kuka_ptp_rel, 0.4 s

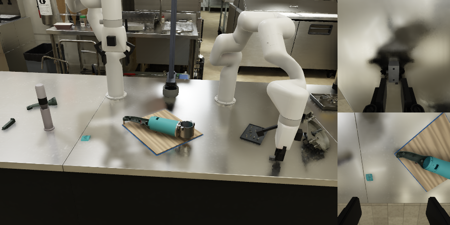R joints 65 -31 -37 123 -18 83 -146, 403 -228 326, 0 0 -100, 0 100 0, 89. L joints -13 33 -1 104 1 43 -119, 610 471 39, 0 0 -100, -97 25 0, 21. Camera 1468 48 674, -88 -3 -48, -5 100 3

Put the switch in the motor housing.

L: PTP_REL {A1 -0.03, A2 0.32, A3 0.03, A4 0.03, A5 -0.01, A6 -0.35, A7 0.00}
